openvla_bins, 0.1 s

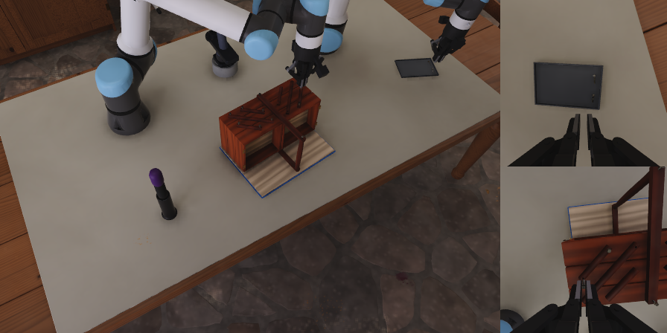R 163 -272 1256, -1 55 83, -87 41 -28, 5. L 706 -412 1503, -8 52 85, 99 -8 14, 10. Camera 1119, 0 -55 -83

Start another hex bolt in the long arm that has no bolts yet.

128 128 128 128 128 128 0 131 128 131 126 131 129 30
